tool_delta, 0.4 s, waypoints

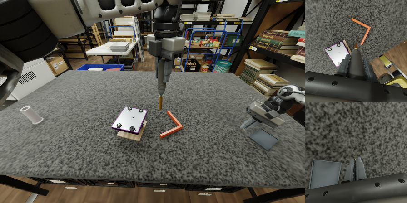R 449 420 310, -31 95 0, -75 -25 61, 4. L 34 163 336, 0 100 0, 61 0 -79, 32. Base. Camera 469, 0 64 77, 100 0 0

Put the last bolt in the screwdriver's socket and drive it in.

R558586517475522522496 L515527505500500500469 B500500500
